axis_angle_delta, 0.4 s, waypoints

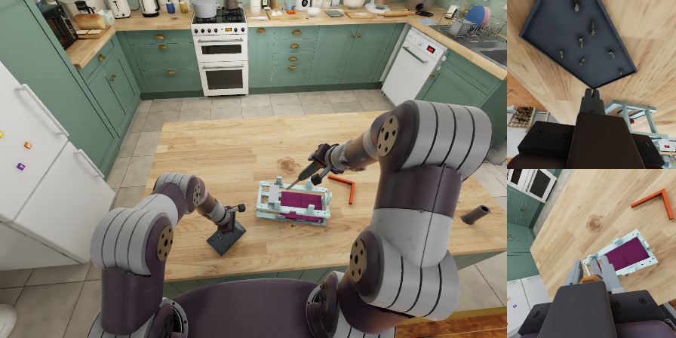R 508 -272 348, 64 8 -77, -44 -78 -44, 35. L 423 18 44, 0 -46 -89, 99 -9 5, 2. Base. Camera 20 -7 906, 64 -6 -76, -9 -100 0

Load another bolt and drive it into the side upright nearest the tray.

right position: -4.5 11.7 -9.5; rotation: 0.36 -0.21 0.91 20.1; gripper: 2.6
left position: -0.1 -0.1 -0.1; rotation: -0.31 0.48 0.82 6.3; gripper: 0.0
base: 0.0 0.0 0.0
